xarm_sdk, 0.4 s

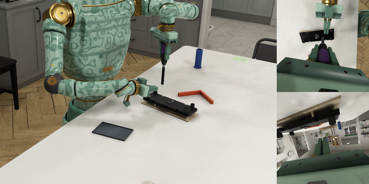R 449 44 99, 1 96 -28, -100 1 1, 4. L 468 75 260, 0 0 -100, -98 18 0, 31. Base. Camera 1615 -1150 851, -66 62 -42, 67 74 5
right.set_servo_cartesian([449.2, 44.0, 99.5, 178.5, 74.0, -91.9])
right.set_gripper_position(29)
left.set_servo_cartesian([467.8, 74.5, 260.2, 179.8, 0.0, -100.1])
left.set_gripper_position(236)
base.move(0.0, 0.0, 0.0)

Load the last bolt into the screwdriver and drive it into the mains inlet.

right.set_servo_cartesian([457.3, 49.2, 87.9, 179.5, 66.1, -91.0])
right.set_gripper_position(53)
left.set_servo_cartesian([503.0, 75.4, 226.5, 180.0, 0.0, -100.1])
left.set_gripper_position(2)
